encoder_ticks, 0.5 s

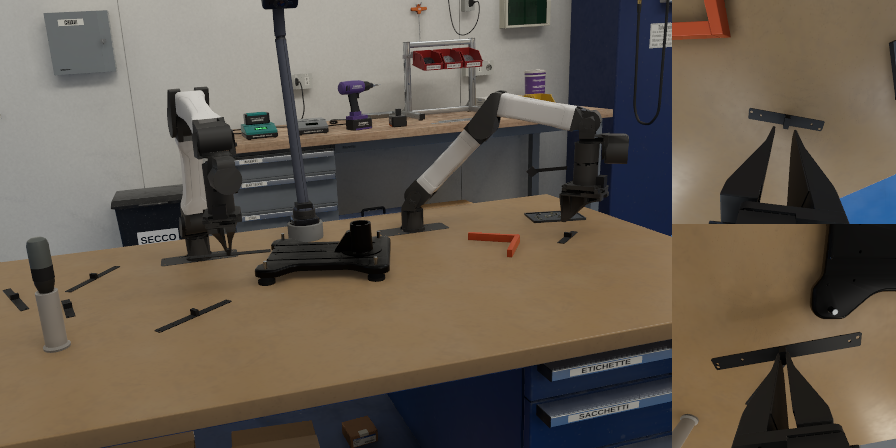R joints 10 14 93 73 90 18, 345 -237 864, 0 1 -100, 14 99 1, 7. L joints -51 44 58 78 89 -13, 310 625 817, 0 -2 -100, -62 78 -2, 22. Camera 1686 -300 1251, -94 22 -26, 24 97 -6
2157,2203,3109,2880,3067,2250,7,1464,2549,2712,2939,3063,1901,22

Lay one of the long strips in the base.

2315,2258,3023,2913,3067,2489,0,1464,2549,2712,2939,3063,1902,22
